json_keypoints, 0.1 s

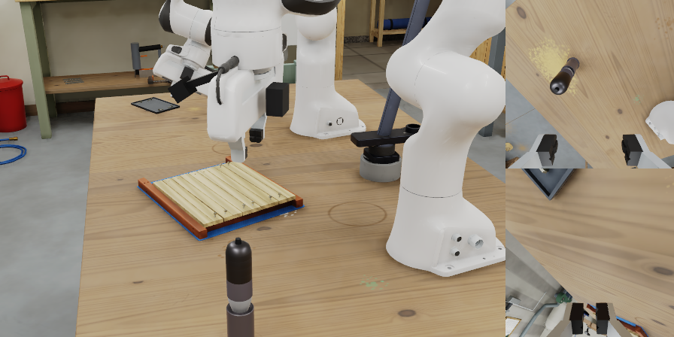R 444 -558 76, 47 44 -76, -88 17 -44, 11. L 438 542 330, 0 0 -100, -50 -86 0, 60. Camera 587 1299 625, -18 -90 -40, -98 21 -2
{"right": {"points": [387.5, -611.0, 167.3, 457.8, -561.1, 82.4, 430.5, -555.7, 68.6]}, "left": {"points": [438.1, 542.1, 449.6, 418.2, 507.9, 329.5, 458.2, 576.7, 329.6]}}

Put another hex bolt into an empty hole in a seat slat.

{"right": {"points": [383.3, -661.9, 156.8, 461.0, -619.4, 74.3, 436.1, -603.3, 65.0]}, "left": {"points": [438.2, 542.0, 449.6, 418.2, 507.7, 329.6, 458.3, 576.5, 329.7]}}
